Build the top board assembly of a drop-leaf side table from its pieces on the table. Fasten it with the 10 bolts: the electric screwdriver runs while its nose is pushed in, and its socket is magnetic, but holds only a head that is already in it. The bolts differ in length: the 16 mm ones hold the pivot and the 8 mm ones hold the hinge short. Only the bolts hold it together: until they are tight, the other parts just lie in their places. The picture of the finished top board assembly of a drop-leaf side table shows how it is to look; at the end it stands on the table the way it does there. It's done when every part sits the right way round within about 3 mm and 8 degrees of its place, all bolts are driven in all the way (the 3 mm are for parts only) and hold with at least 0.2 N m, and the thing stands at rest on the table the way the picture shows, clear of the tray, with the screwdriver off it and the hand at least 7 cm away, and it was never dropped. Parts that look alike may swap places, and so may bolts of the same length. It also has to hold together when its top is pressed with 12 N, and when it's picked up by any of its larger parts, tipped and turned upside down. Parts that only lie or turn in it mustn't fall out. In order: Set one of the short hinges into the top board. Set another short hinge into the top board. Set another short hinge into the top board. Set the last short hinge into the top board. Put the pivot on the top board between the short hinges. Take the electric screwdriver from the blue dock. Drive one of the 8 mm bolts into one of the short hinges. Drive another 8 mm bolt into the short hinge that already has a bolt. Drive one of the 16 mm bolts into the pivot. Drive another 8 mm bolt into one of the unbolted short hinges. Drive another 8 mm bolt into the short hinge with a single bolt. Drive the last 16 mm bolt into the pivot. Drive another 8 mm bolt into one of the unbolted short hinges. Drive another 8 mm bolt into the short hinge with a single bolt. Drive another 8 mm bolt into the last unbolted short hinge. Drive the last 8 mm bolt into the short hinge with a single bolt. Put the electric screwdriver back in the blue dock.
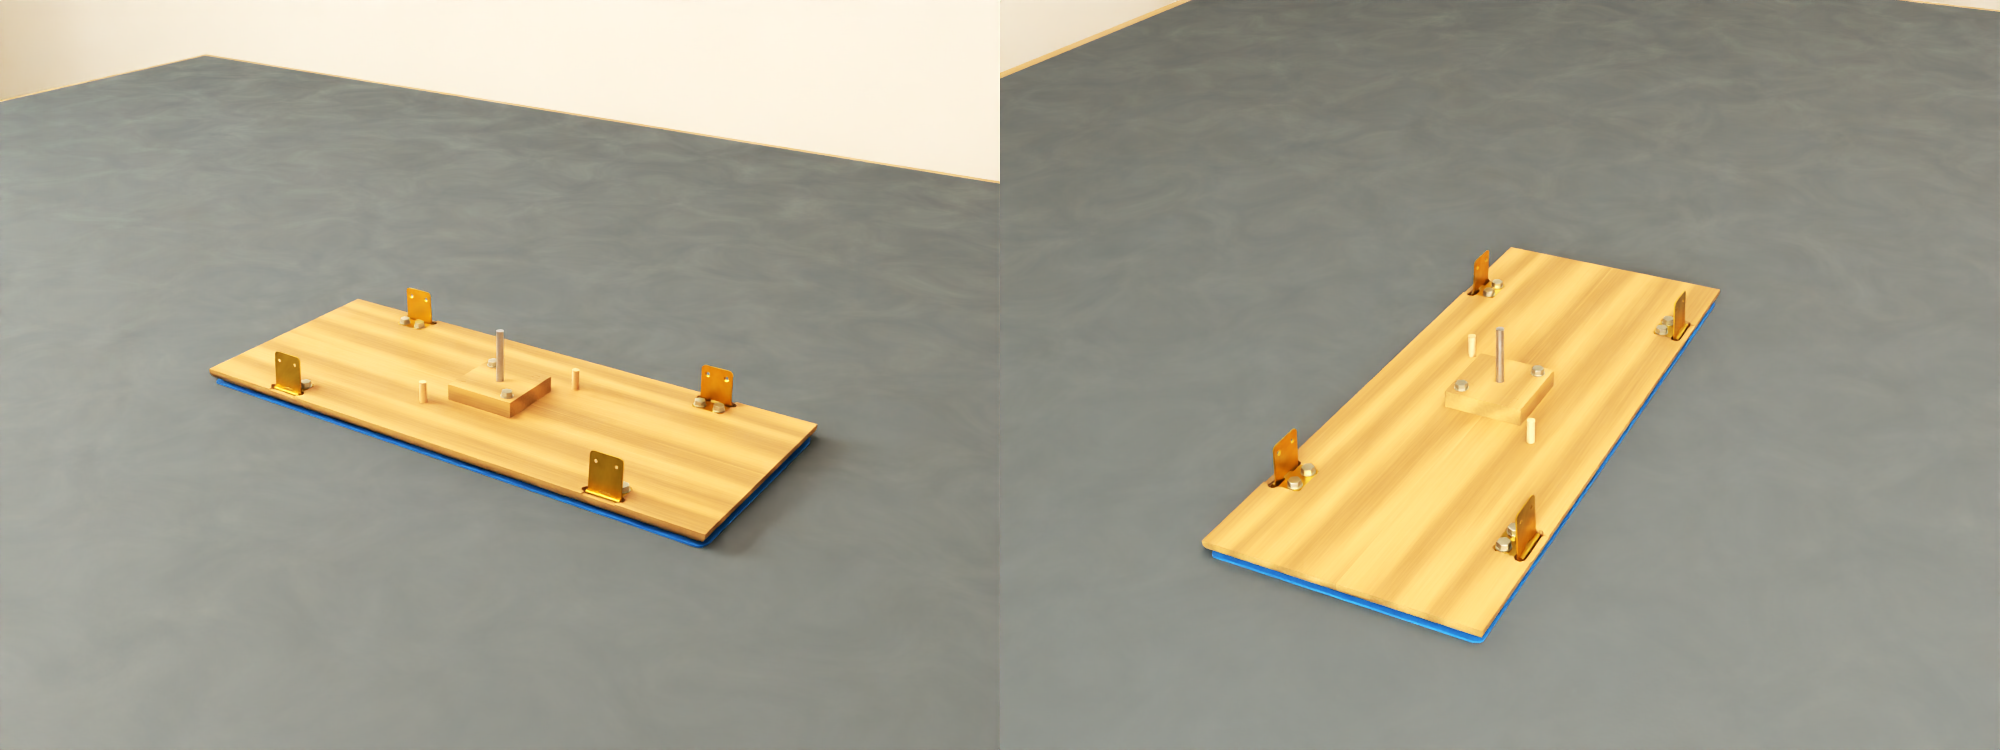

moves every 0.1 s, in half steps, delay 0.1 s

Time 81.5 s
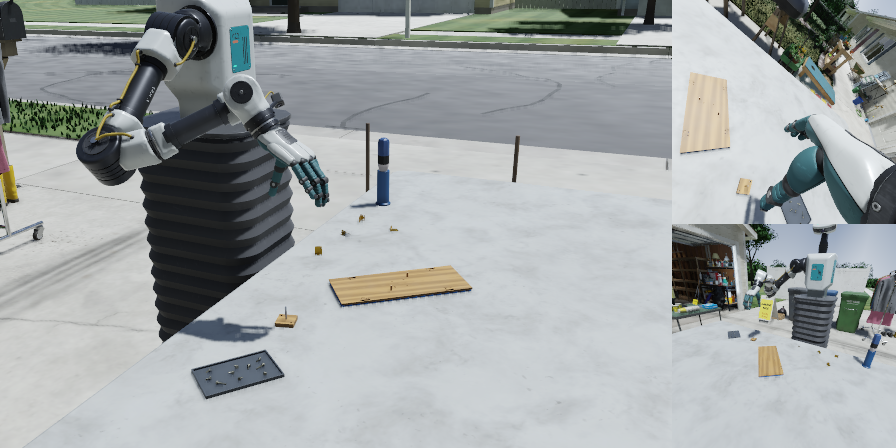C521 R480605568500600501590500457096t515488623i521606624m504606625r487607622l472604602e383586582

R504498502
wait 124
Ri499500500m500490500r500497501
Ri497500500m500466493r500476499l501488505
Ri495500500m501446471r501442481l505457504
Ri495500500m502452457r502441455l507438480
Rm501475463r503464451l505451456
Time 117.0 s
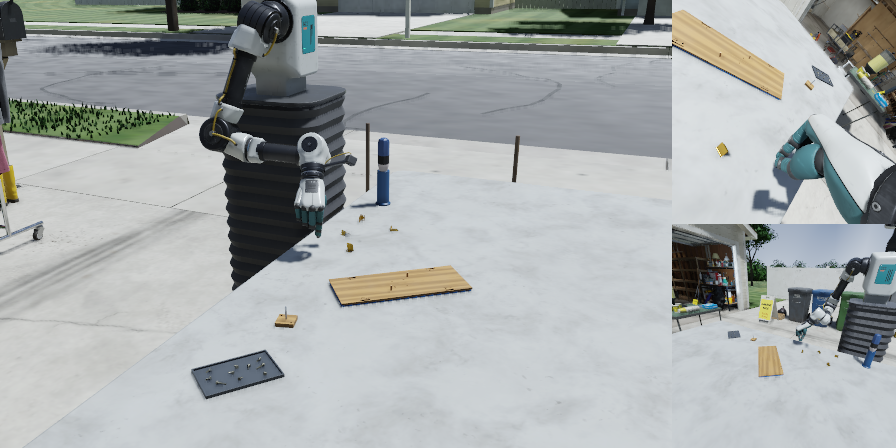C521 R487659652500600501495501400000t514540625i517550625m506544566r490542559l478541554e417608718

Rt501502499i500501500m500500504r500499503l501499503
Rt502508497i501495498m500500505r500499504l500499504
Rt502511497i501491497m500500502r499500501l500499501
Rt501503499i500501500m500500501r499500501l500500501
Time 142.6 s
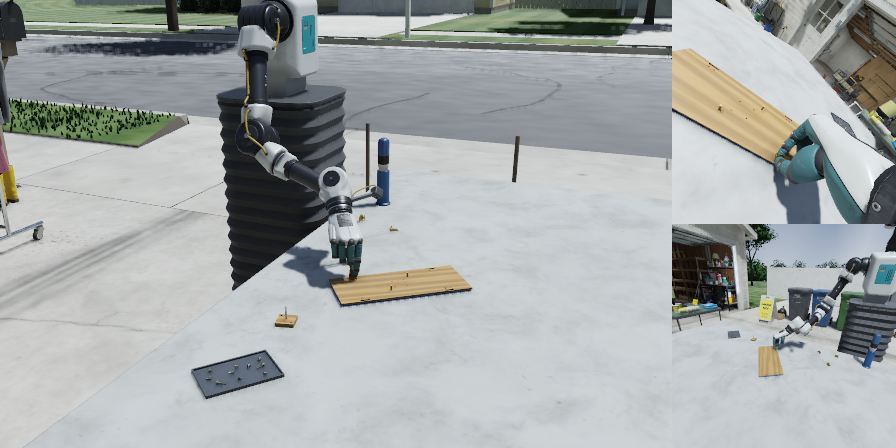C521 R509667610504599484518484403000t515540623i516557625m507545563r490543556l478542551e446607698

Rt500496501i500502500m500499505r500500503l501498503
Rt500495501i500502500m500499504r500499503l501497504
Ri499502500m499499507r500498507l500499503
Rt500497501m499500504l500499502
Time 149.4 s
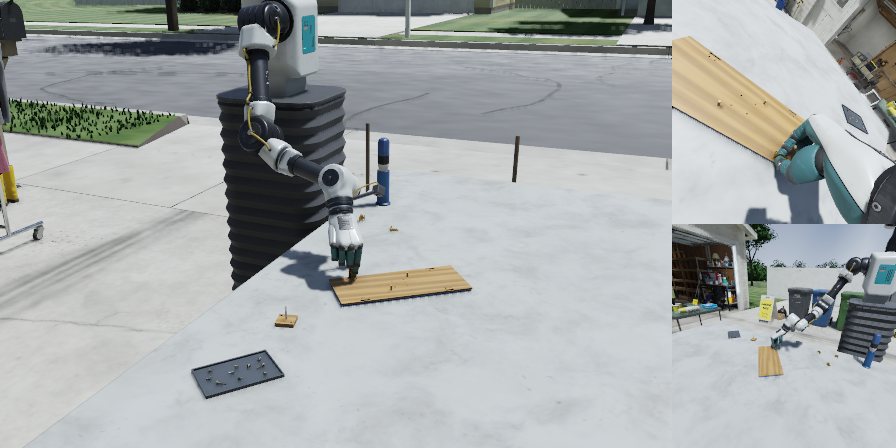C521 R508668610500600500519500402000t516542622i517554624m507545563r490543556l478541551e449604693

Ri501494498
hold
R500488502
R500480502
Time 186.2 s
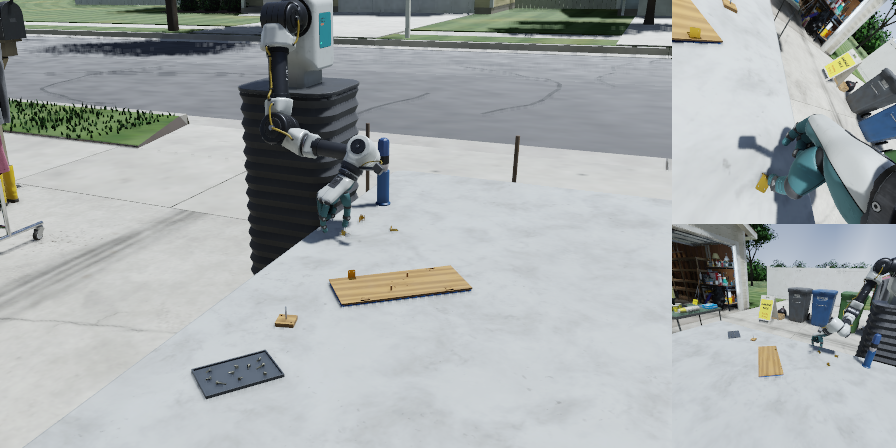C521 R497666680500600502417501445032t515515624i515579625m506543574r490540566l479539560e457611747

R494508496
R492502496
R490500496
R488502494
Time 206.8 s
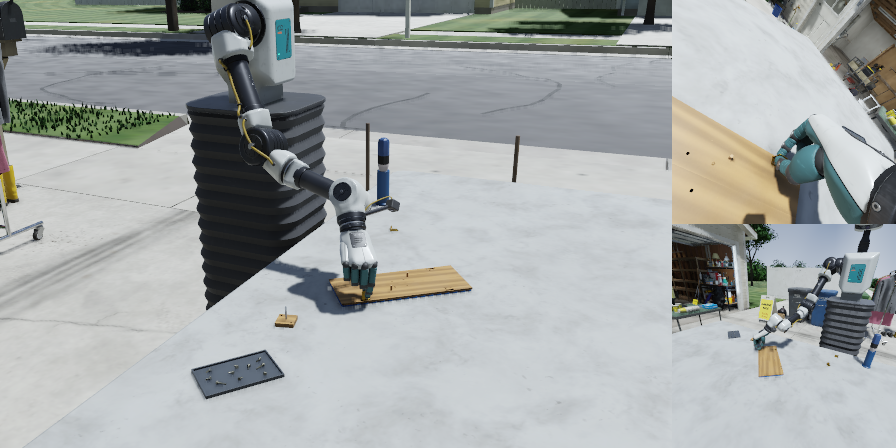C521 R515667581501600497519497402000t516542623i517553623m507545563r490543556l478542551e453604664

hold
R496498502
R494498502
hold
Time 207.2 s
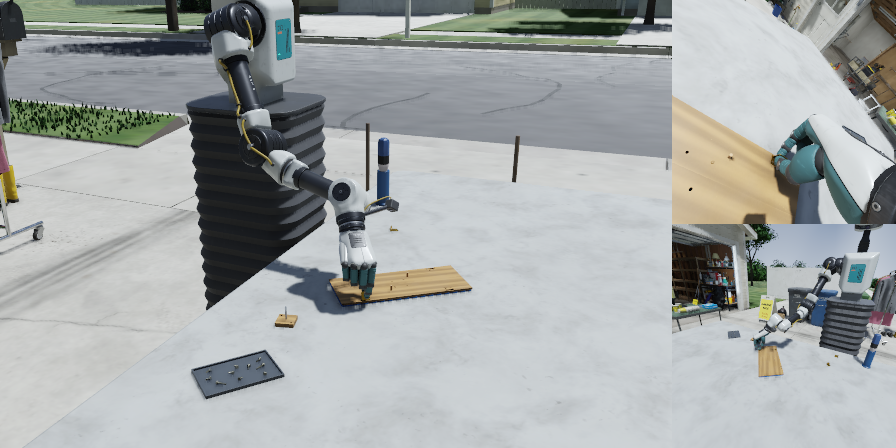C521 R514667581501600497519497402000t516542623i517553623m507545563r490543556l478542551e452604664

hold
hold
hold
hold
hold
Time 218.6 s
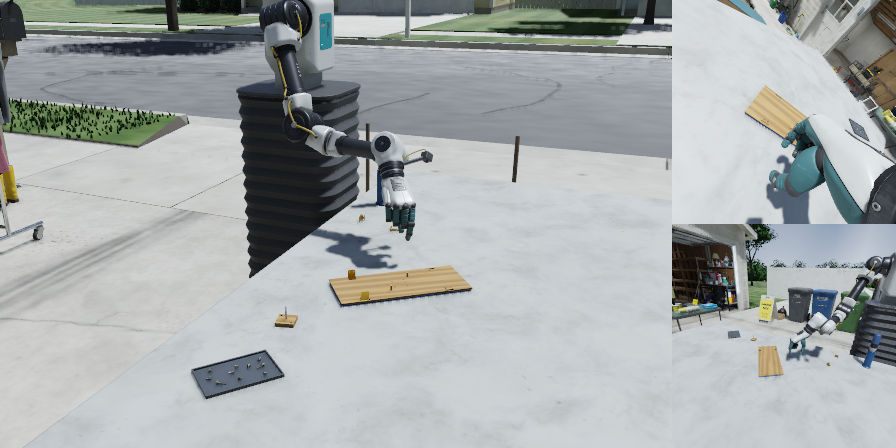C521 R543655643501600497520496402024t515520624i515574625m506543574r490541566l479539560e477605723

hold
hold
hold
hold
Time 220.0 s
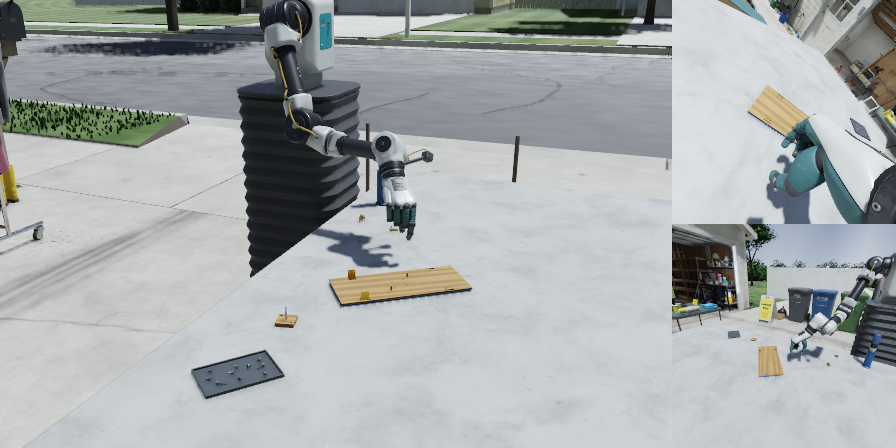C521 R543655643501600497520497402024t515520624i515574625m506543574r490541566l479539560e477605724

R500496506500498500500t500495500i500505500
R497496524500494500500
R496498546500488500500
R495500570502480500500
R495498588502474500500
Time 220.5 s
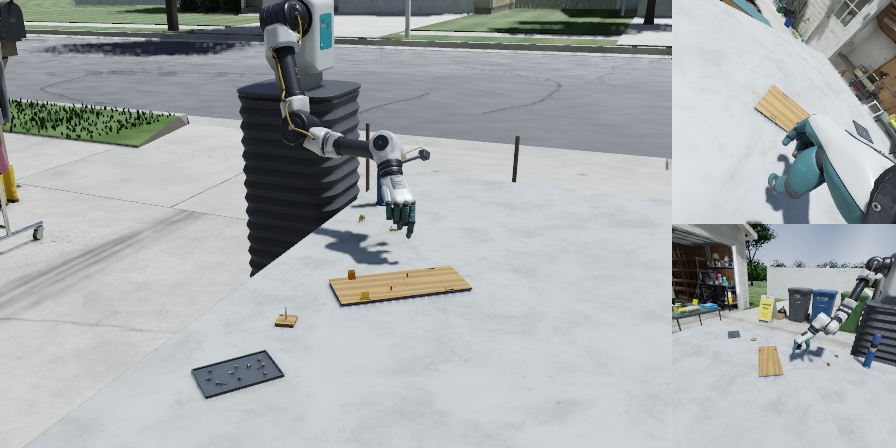C521 R542655651502600498528497404031t515515624i515579625m506543574r490541566l479539560e472608728

R496498602502470502500
R496498606502470502500
R496500610502468502500
R492500610502468500500
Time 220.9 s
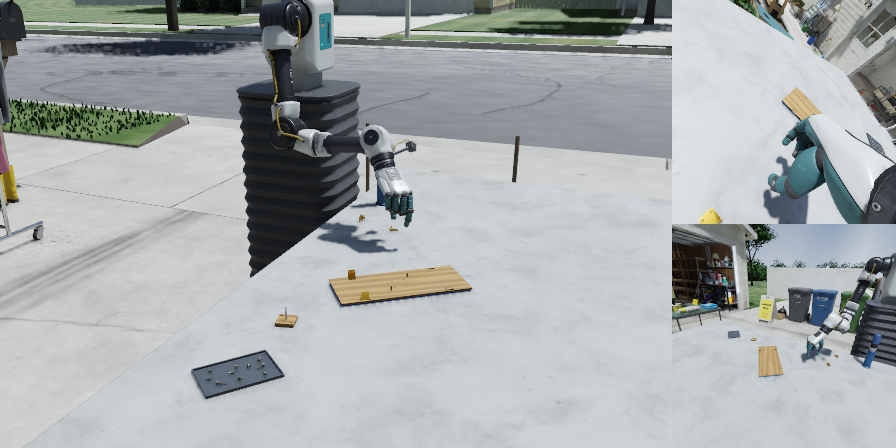C521 R541656673501600499548498412032t515515624i515579625m506543574r490541566l479539560e463613741

R492500604504470500500
R495498592504474500500
R497500570502480502500
R498500546500486502500
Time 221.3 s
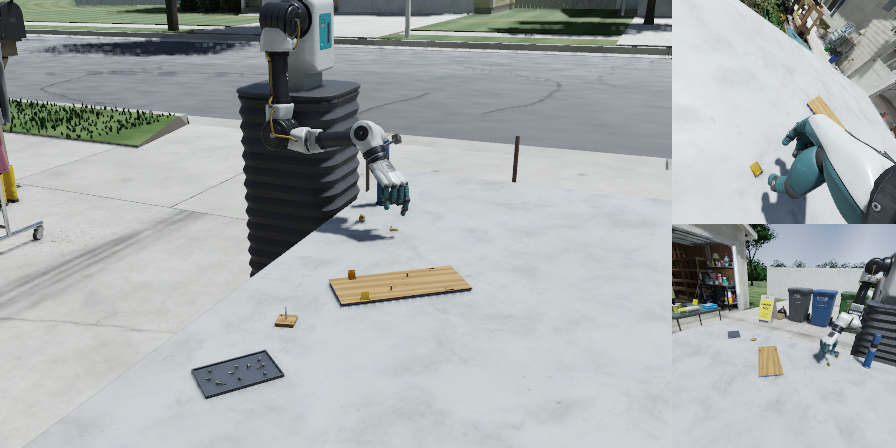C521 R540656692500600500564500423032t515515624i515579625m506543574r490541566l479539560e457616755

R499500522
R500500506502498500500
hold
hold
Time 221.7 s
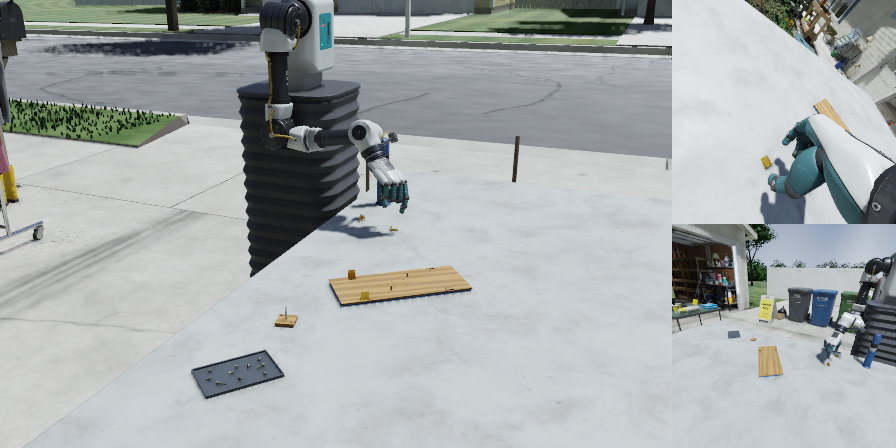C521 R539656694500600501566500425032t515515624i515579625m506543574r490541566l479539560e457616756

R502496502
hold
hold
hold
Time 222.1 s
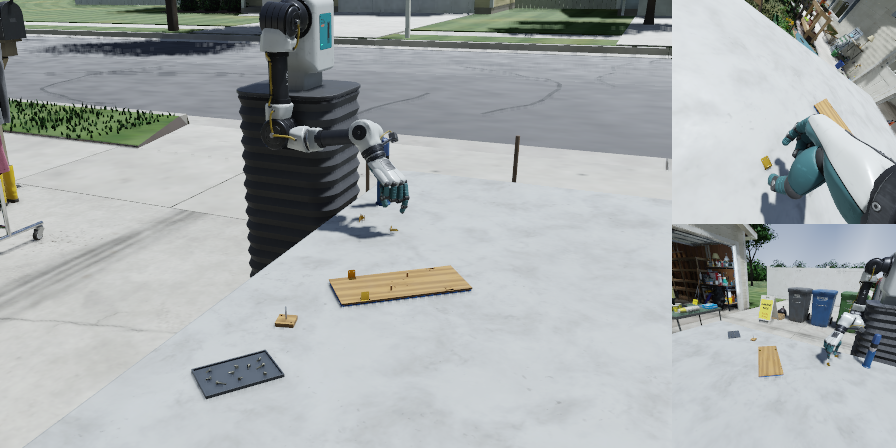C521 R539656694500600501566501425032t515515624i515579625m506543574r490541566l479539560e457616757

hold
hold
hold
hold
hold
R500498502
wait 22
R504500500500494500500
R506502500500486500500
R510502500500476500500
R514502501500468500500
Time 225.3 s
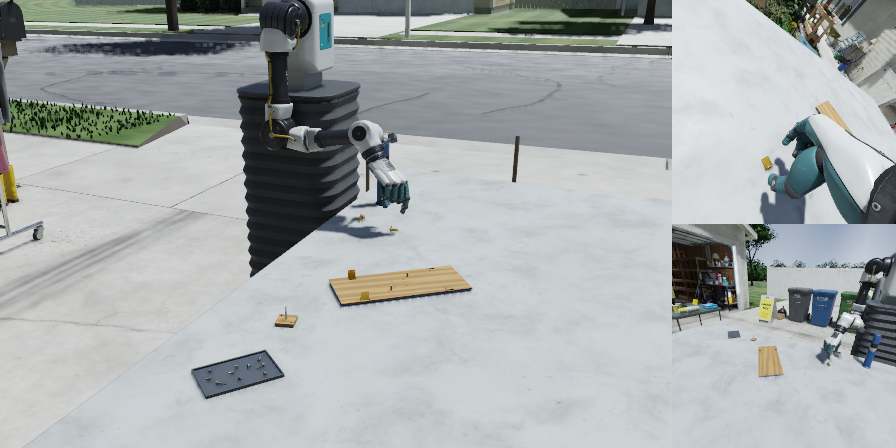C521 R540657694500600501571501430032t515515624i515579625m506543574r490541566l479539560e456616754

R516504501500464500500
R516504501500464498500
R516504501500462498500
R516504501500462500500
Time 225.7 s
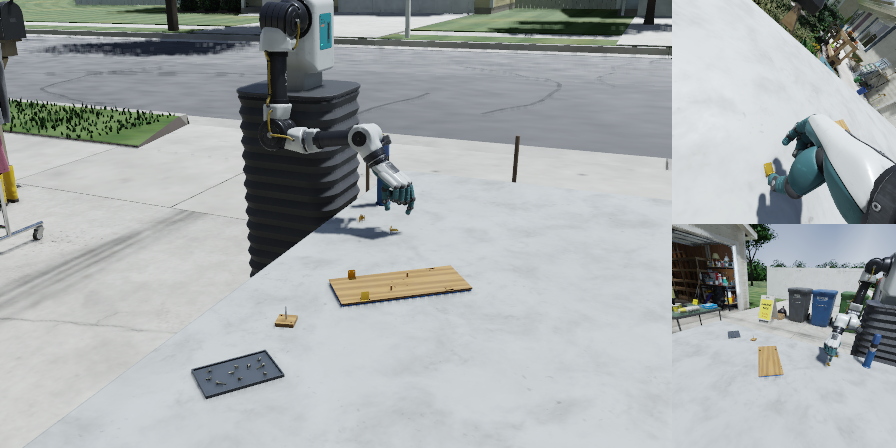C521 R543658694501600501587500450032t515515624i515579625m506543574r490541566l479539560e455615748

R516504501500462500500
R514504502500462500500
R514502501500462500500
R514502501500462500500
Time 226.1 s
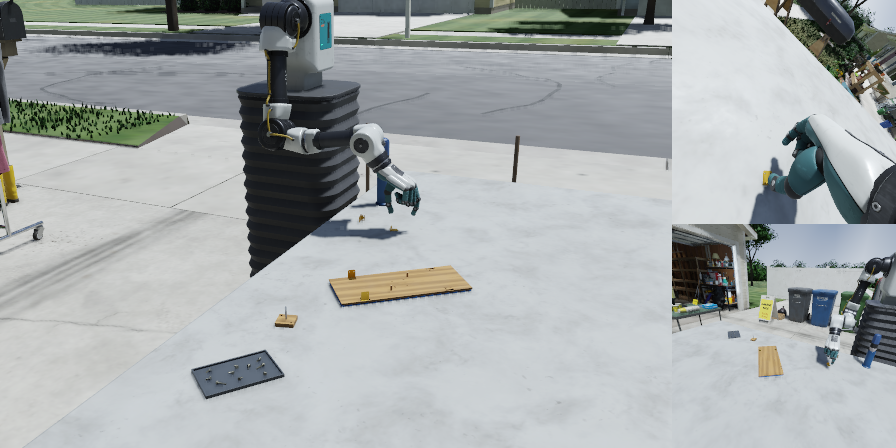C521 R546659694500600500597500476032t515515624i515579625m506543574r490541566l479539560e456613741

R514504501500464500500
R514506501500466500500
R512508500500470500500
R510512502502478498500
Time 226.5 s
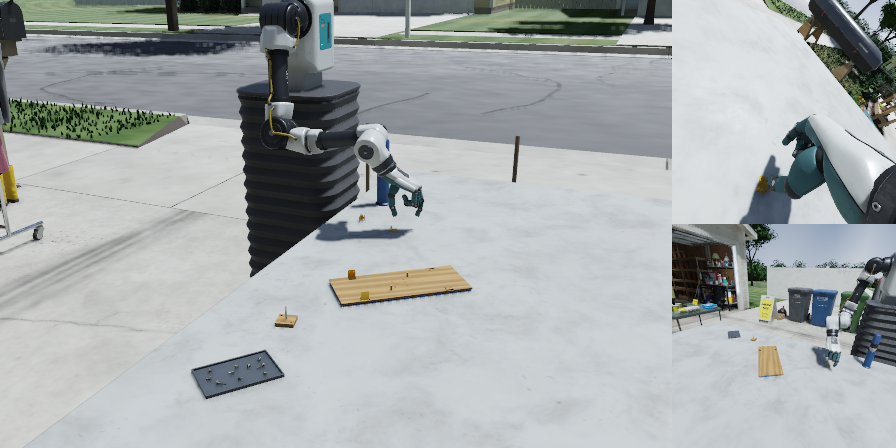C521 R549661694500600500600500502032t515515624i515579625m506543574r490541566l479539560e460612736

R504524502502488498500
R498530500500494500500
R492524500
R486512499
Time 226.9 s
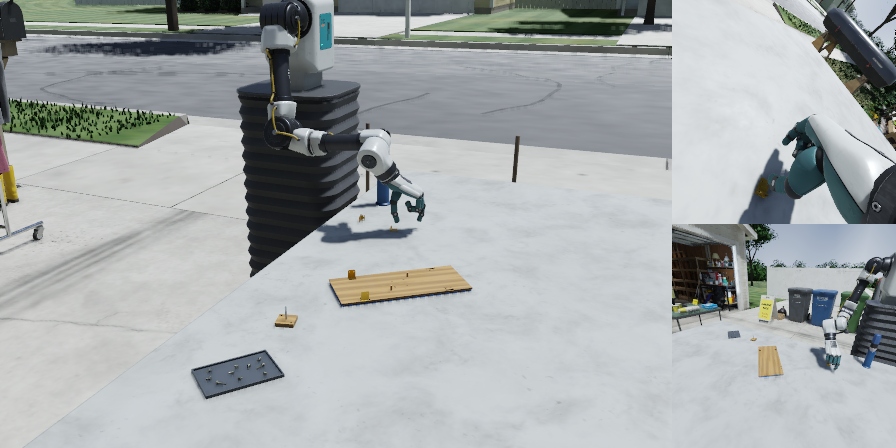C521 R550666694500600501599500511032t515515624i515579625m506543574r490541566l479539560e461611735

R480506499
R478502499
R480502499
R480502501
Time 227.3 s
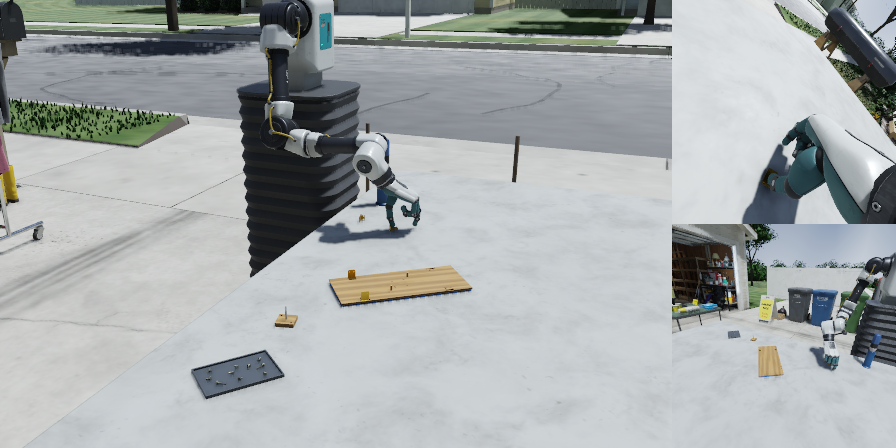C521 R546668693500600501599500511032t515515624i515579625m506543574r490541566l479539560e457611734

R482502501
R482498501
R486490501
R488478500t500498501
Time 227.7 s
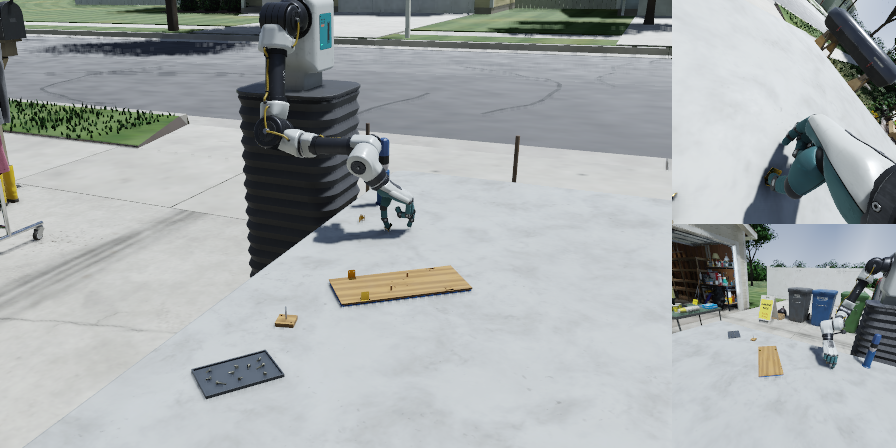C521 R542669693500600501599500511031t515515624i515579625m506543574r490541566l479539560e453611733

R484462499
R478452501
R476456501t500501500
R478466499
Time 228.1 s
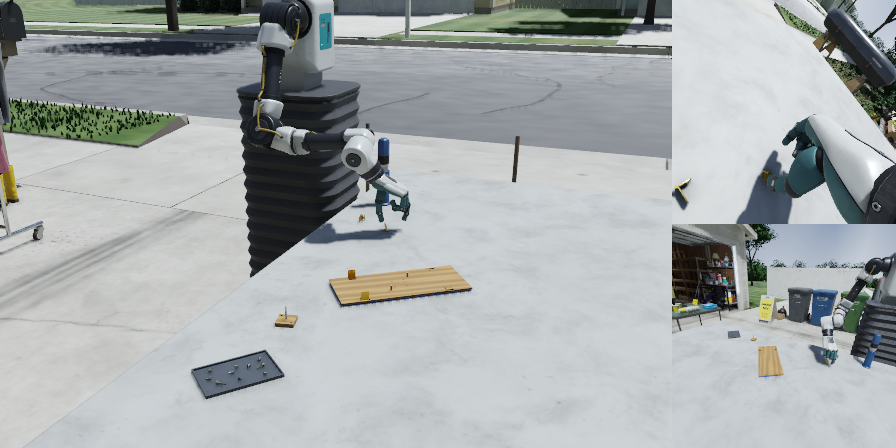C521 R538661693500600501599499511033t515514625i515579625m506543574r490541566l479539560e446608729

R486480499
hold
hold
hold
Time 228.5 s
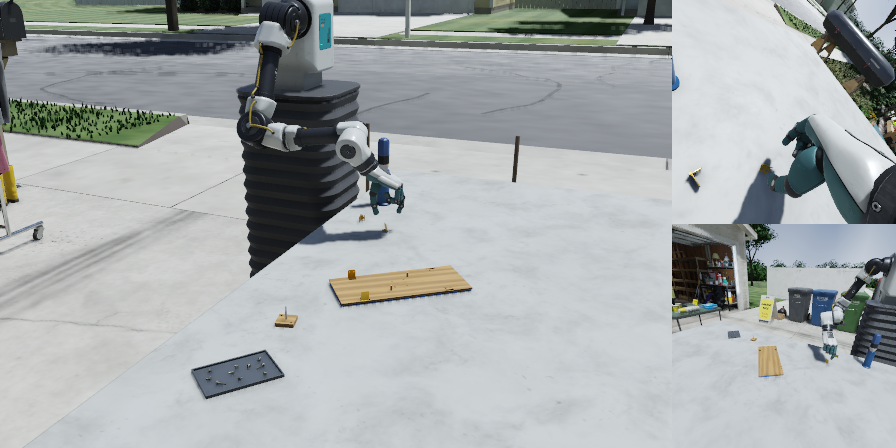C521 R535658692500600501599500511032t515514625i515579625m506543574r490541566l479539560e443607728

hold
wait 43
R500498502t500501500i500499500
R498504502500494500500t500505499i500495500m500500499l500500499
R496512500500486500500t500509499i500492500m500500497r500500497l500500497
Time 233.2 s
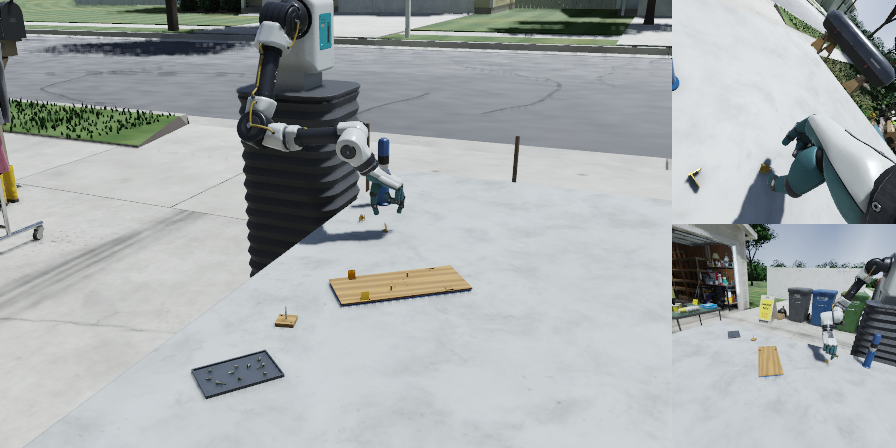C521 R535658693500600501599500512030t515516624i515578625m506543574r490541566l479539560e443607727

R496520498500480500500t501511499i501489499
R496524498500478500500i500493499m500500497r500500497l501500497
R496526500498482500500t501509499i501491499m500500497r500500497l501501498
R496528500498488500500t500505499i500496499m500500497l501501498
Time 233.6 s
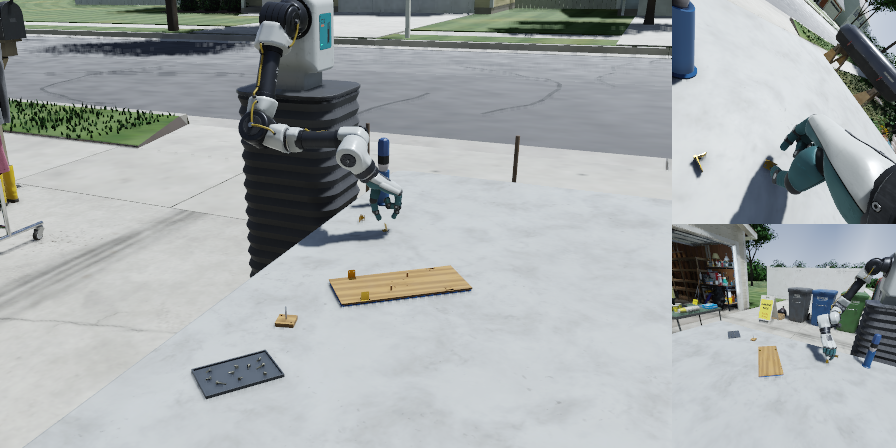C521 R534664692500600501597500526013t516527623i516567624m506543569r490541562l479540556e445606726

R500526502t500507499i501493499m500500497r500500497l500500498
R500524502t500506499i501494499m500500497r500501497l500500498
R500514504t500506499i500495499m500500497l500500498
Rt500505499i500495499m500500497r500501497l500501498
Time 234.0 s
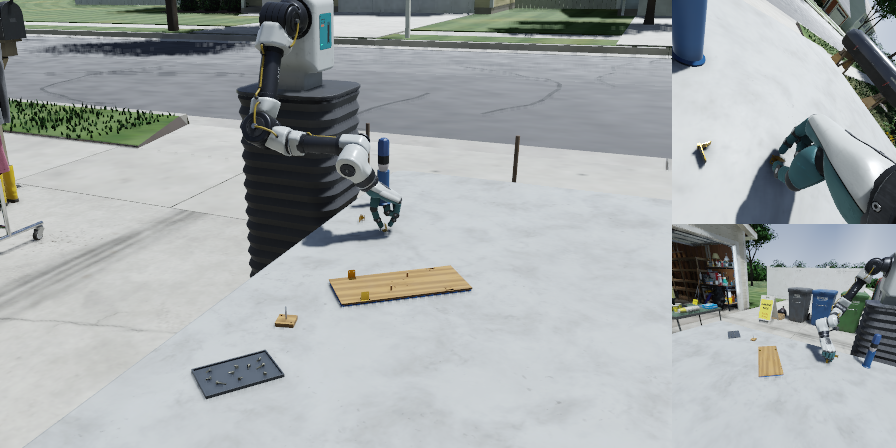C521 R534669692501600500596499528002t516535622i517559623m506543565r490541559l479540553e447607727

Rt500504499m500501498l500501498
Rt499500501i499500501m500501498r500501498
Rt500502500i500498500m500501499l500501499
Rt500503500i500496500r500501499
Rt500505499i501495499
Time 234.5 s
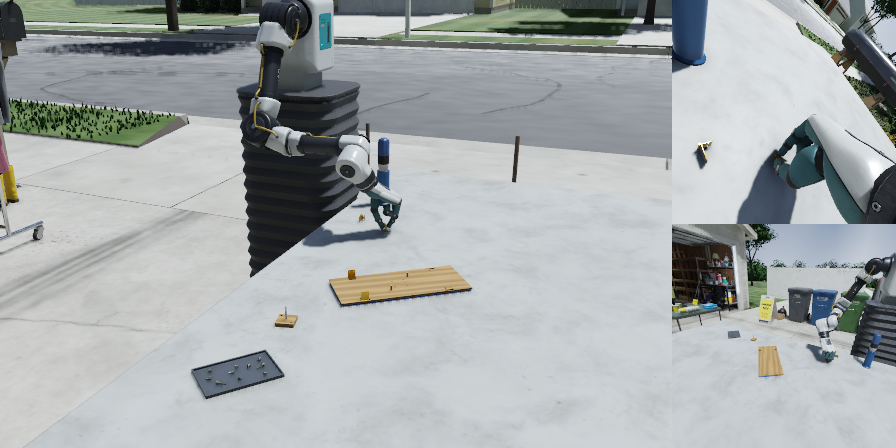C521 R534669692501600500596499528000t516538622i516557623m506544563r490542556l478541551e446607727

Rt500500501i500499500m500501500
Rt500503499i501496499
hold
Rt500505499
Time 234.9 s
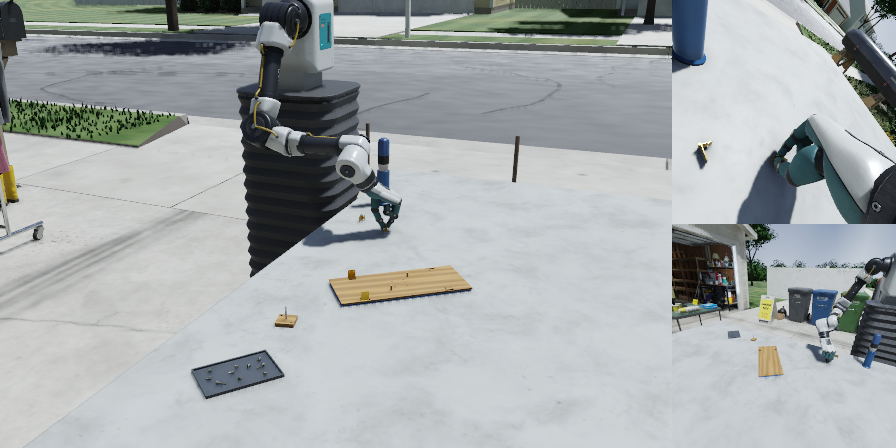C521 R534669692500600500596499528000t516540622i517554623m506545562r490543556l478542551e446607727

Ri500496499
hold
Rt500504499i500495499
Rt501505498
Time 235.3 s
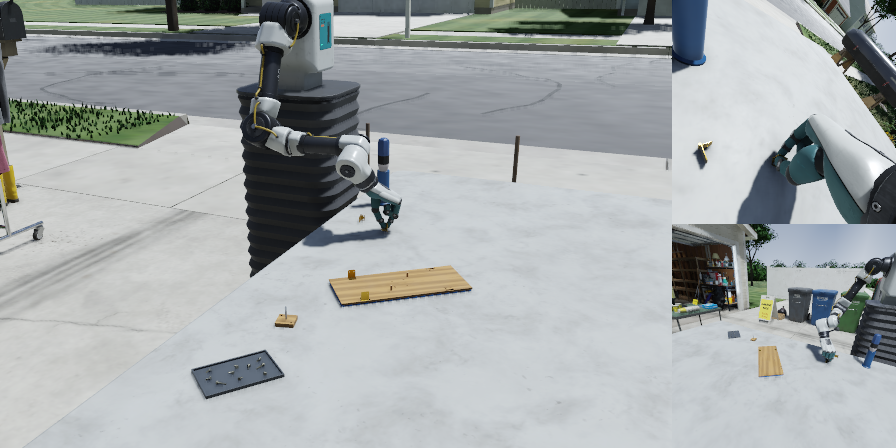C521 R534669692501600500596499528000t516541622i517553623m506545562r490543556l478542551e446607727

R502496500i501494498
R502488500t501506498
R502478502
R500466502
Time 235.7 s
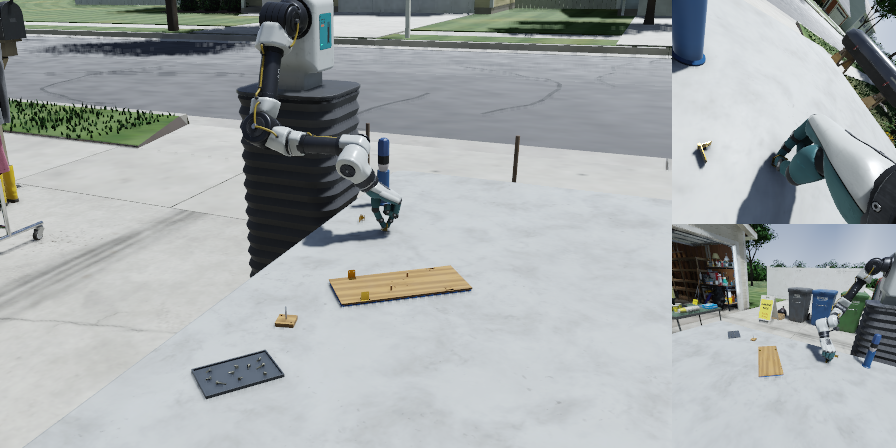C521 R534668692500600500596500528000t516541622i517553624m506545562r490543556l478542551e446607727

R500456502
R500458502
R502466502
R502480502
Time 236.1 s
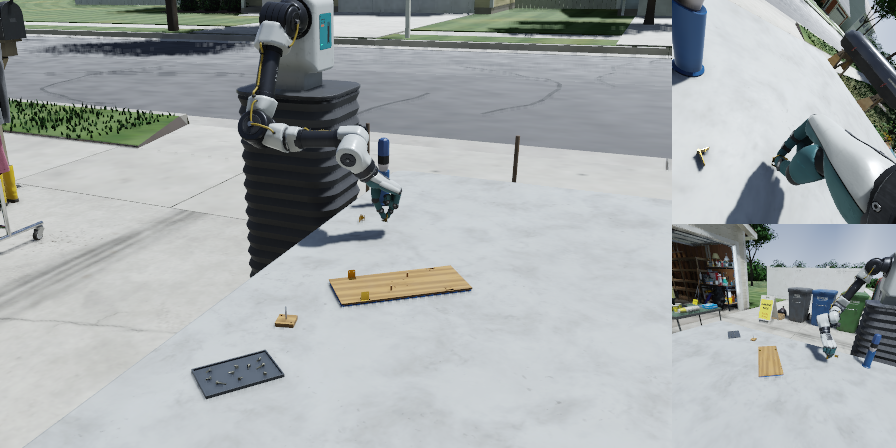C521 R533660692500600500596500528000t516541622i517553624m506545562r490543556l478542551e443605724

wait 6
Ri501494498
hold
hold
hold
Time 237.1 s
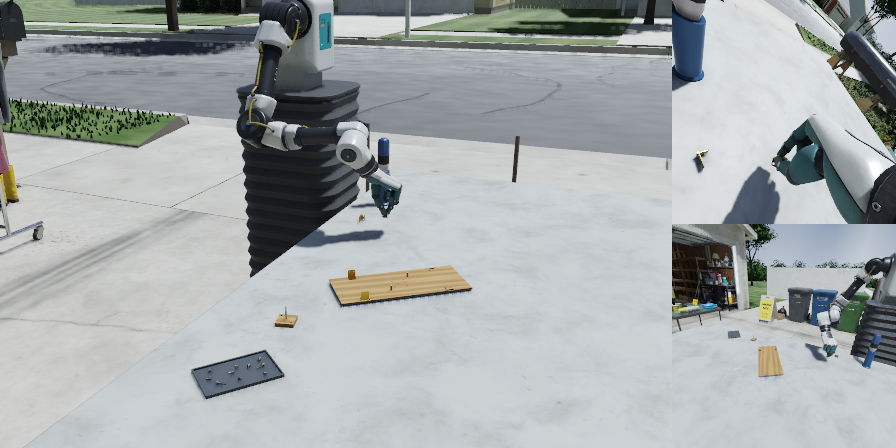C521 R534659692500600500596499528000t516541622i517553624m506545562r490543556l478542551e443605724

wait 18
Ri501493497
B499499502
B497496506
Ri501494498 B495493510
B492489514
B490486518
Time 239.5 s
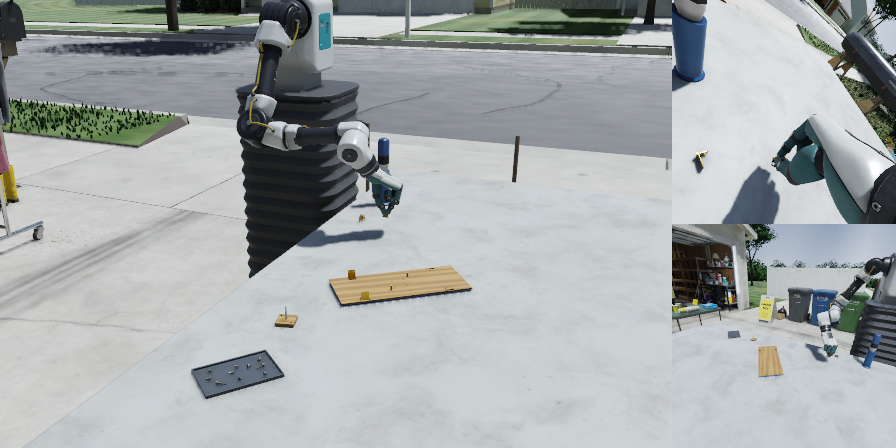C521 R534659692500600500595500530000t516541623i517552624m506545562r490543556l478542551e442605721

B488483523
B487481526
B485478530
B483475533
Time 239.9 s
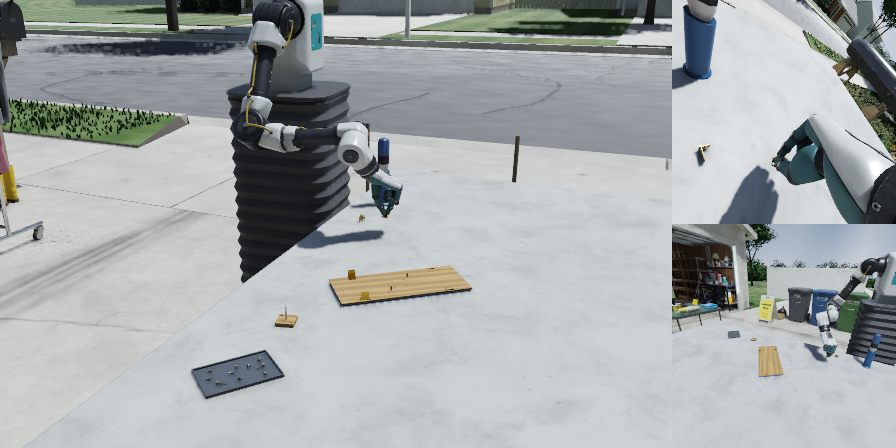C521 R534659692500600500593500537000t516541623i517552624m506545563r490543556l478542551e440605714

B481473537
B480471539
B479469543
B478467545
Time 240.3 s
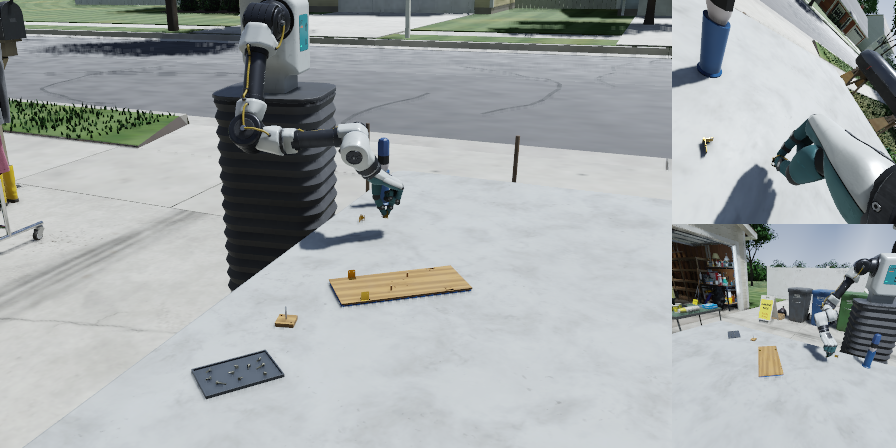C521 R534659691500600500588500547000t516541623i517552624m506545563r490543556l478542551e438605702

B477465547
Ri501493497 B476464548
B475462550
B474461552
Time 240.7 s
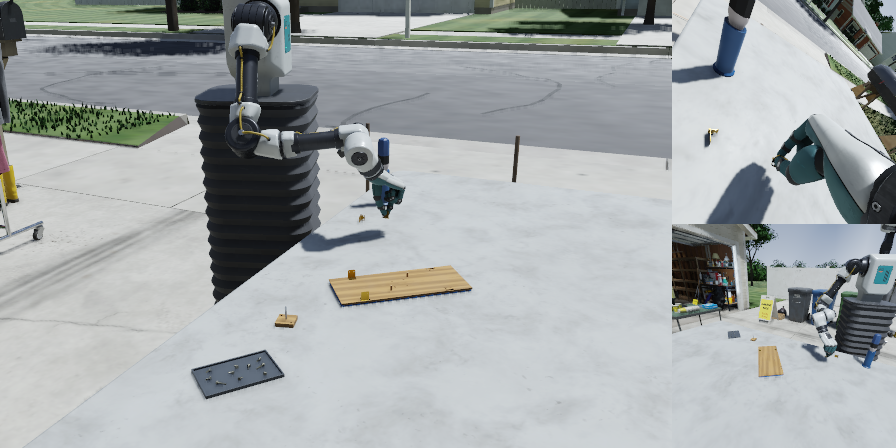C521 R534659691500600500581500559000t516541623i517552624m506545563r490543556l478542551e438605688

B474461553
B474461553
B474460553
B474460553
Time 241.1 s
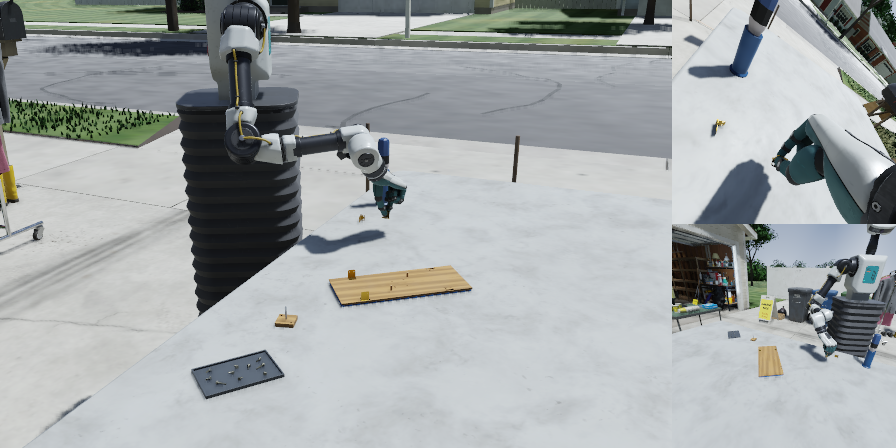C521 R534658690500600500571499570000t516541623i517552624m506545563r490543556l478542551e440605672

B474461553
B475462552
B475462550
B476463549
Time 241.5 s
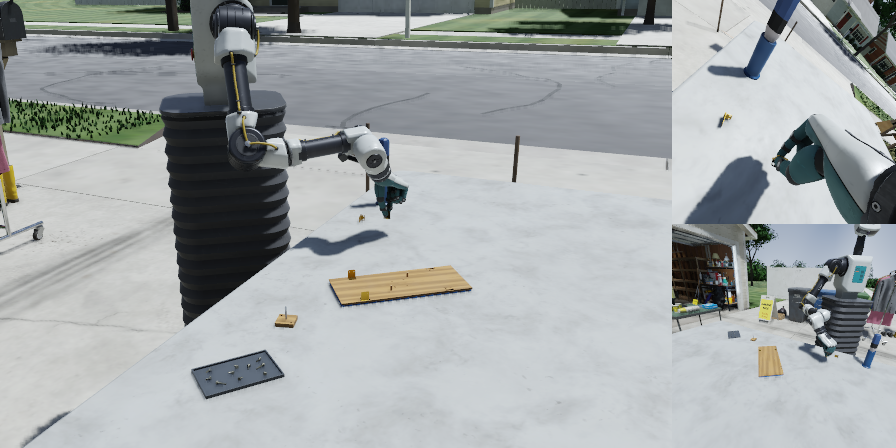C521 R534658690500600500559499581000t516541623i517552624m506545563r490543556l478542551e444605658

B477465547
B478467545
B478468543
B480470540
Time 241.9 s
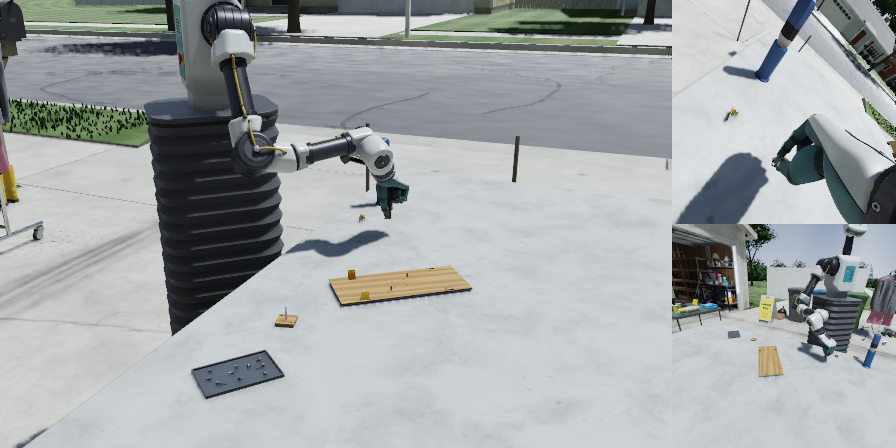C521 R535659689500600500548499588000t516541623i517552624m506545563r490543556l478542551e449605645

B482473536
B483476534
B485478530
B487481526
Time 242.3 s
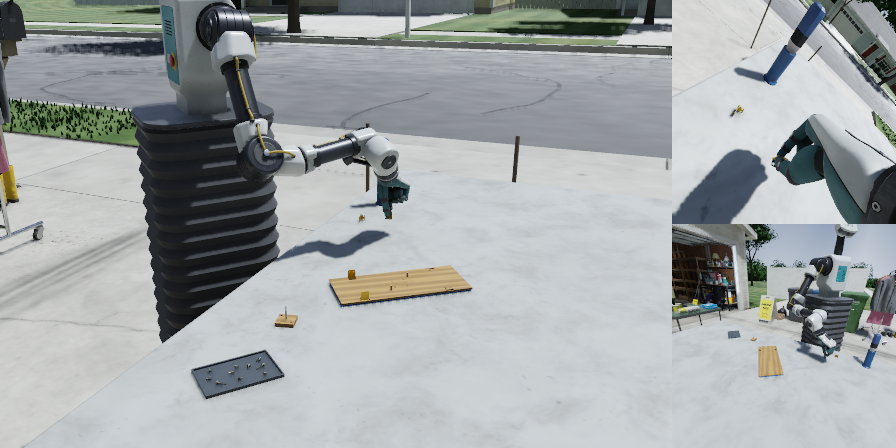C521 R535659689500600501538499593000t516541623i517552624m506545563r490543556l478542551e454605637

B488483523
B490486519
B492489515
B494493511
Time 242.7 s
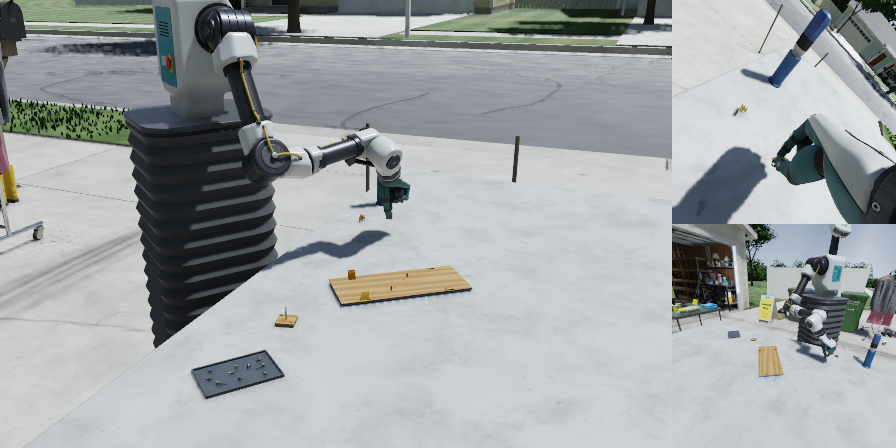C521 R535658688500600501532499595000t516541623i517552624m506545563r490543556l478542551e458605632

B497496506
hold
hold
hold
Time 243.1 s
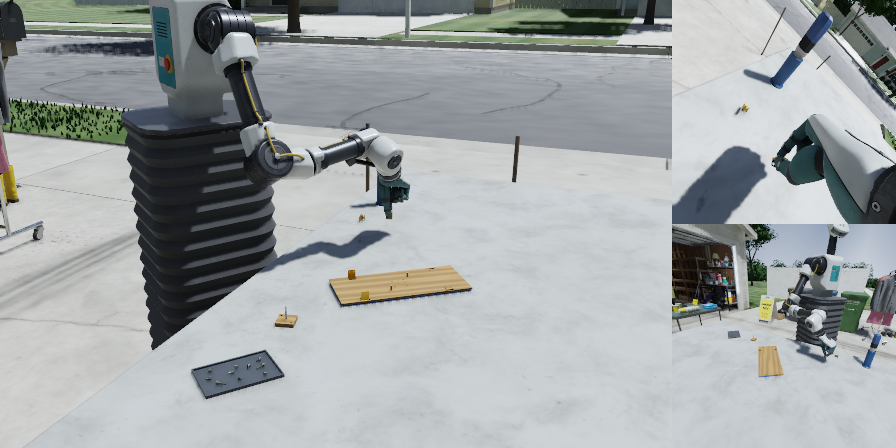C521 R535658689500600501531499595000t516541623i517552624m506545563r490543556l478542551e458605631

hold
hold
hold
hold
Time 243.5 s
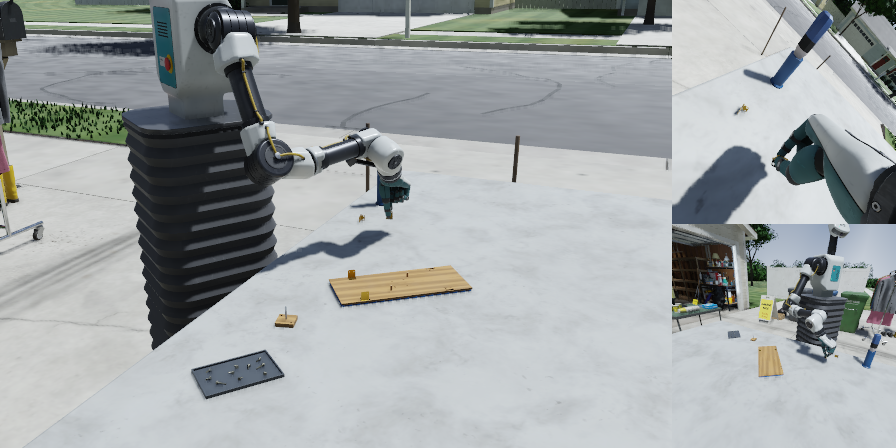C521 R535659688500600501531499595000t516541623i517552624m506545563r490543556l478542551e458605631

hold
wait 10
R500496500
R502490492498506504500
R507482482496512508500
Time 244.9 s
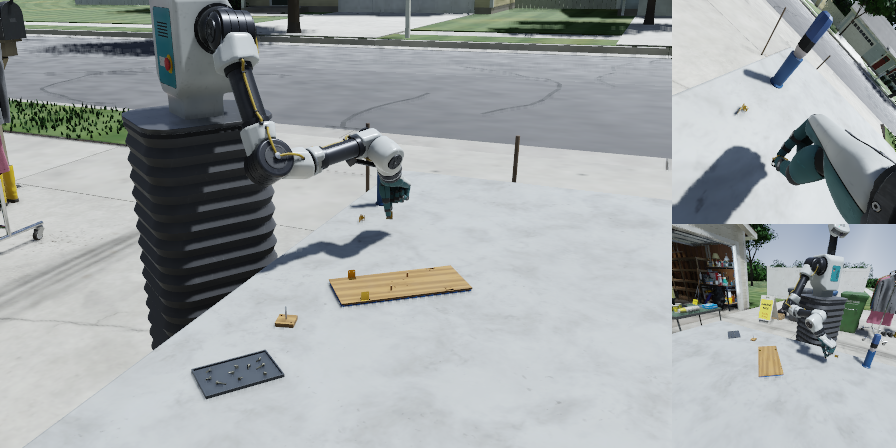C521 R535658688499600500532500595000t516541623i517552624m506545563r490543556l478542551e459604630

R511472470494520512500
R515464463492526514500
R517460459490532514500
R517458461489534516500
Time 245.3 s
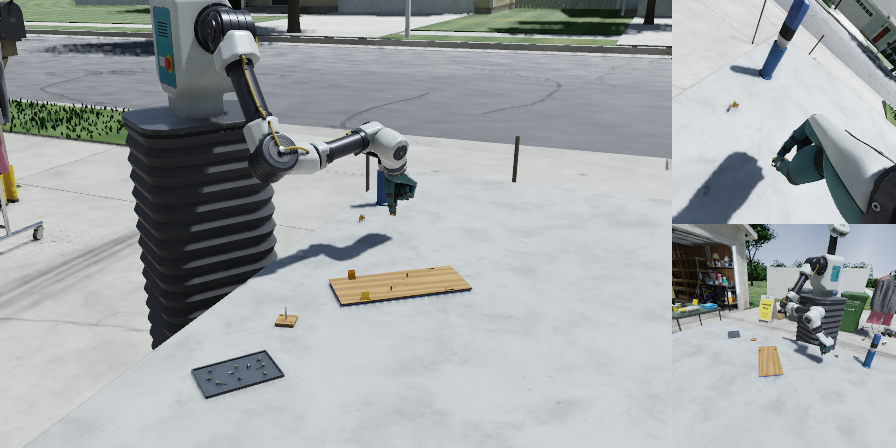C521 R538652680489599495548509587000t516541623i517552624m506545563r490543556l478542551e463599624

R517456463490534514500
R517454461490534514500
R517452461490536512500
R517452463490536510500
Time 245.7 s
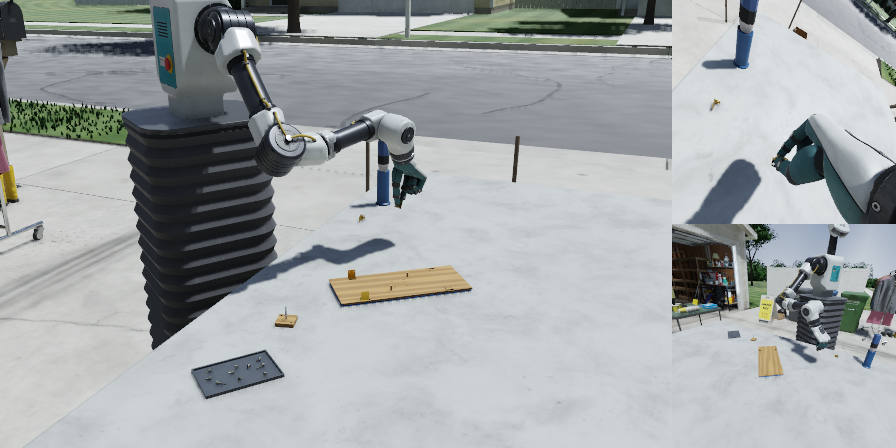C521 R542643671478597493567521572000t516541623i517552624m506545563r490543556l478542551e468592617

R517458463490538508500
R517470463490536508500
R515486463490536508500
R513498462490538508500
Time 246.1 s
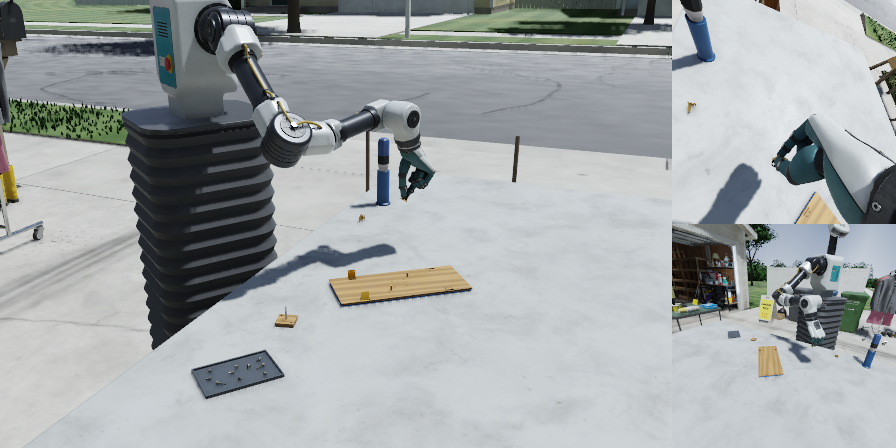C521 R545637663470595493582529550000t516541623i517552624m506545563r490543556l478542551e471586613

R515504461492538506500
R515504459492538506500
R516502457490536504500
R516500457490536502500
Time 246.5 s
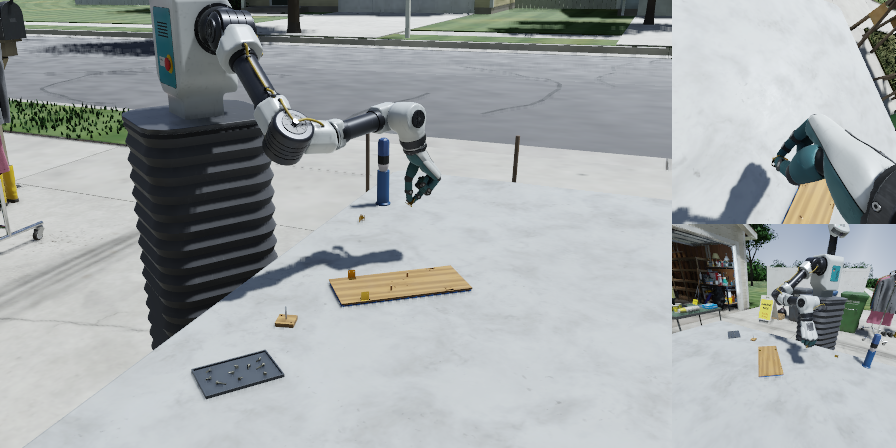C521 R549638654464593496590535524000t516541623i517552624m506545563r490543556l478542551e472585612

R518500457492538502500
R518500457492538502500
R516498457490538500500
R514498456490538500500
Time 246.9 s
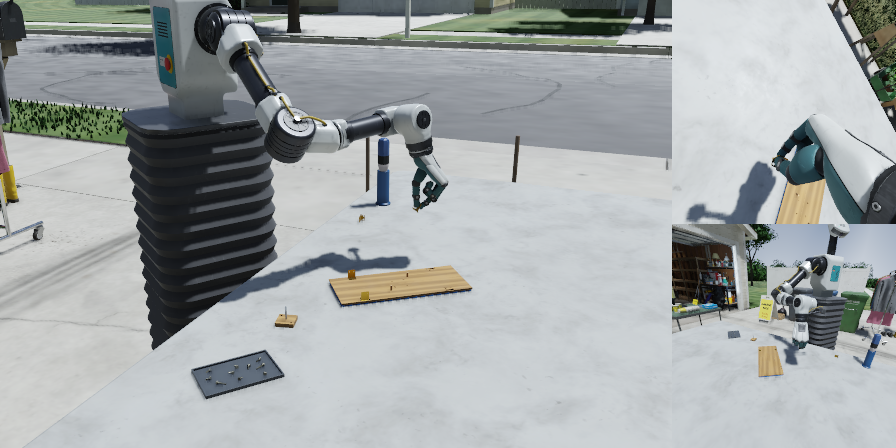C521 R552639645463593500593537496000t516541623i517552624m506545563r490543556l478542551e473583612

R512498456490538498500
R512496456490536498500
R510496454490538496500
R512494454492538496500
